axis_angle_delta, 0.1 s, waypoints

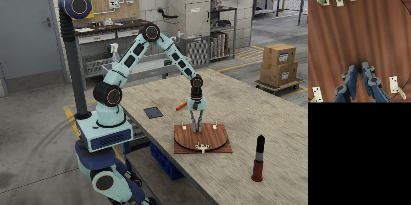R 499 -59 803, -2 -4 -100, -92 40 0, 14. Base. Camera -314 -1274 1635, 38 83 -41, 90 -44 -6

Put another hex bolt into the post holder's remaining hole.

position: 0.3 0.7 1.2; rotation: -0.89 0.25 0.37 28.4; gripper: 1.3
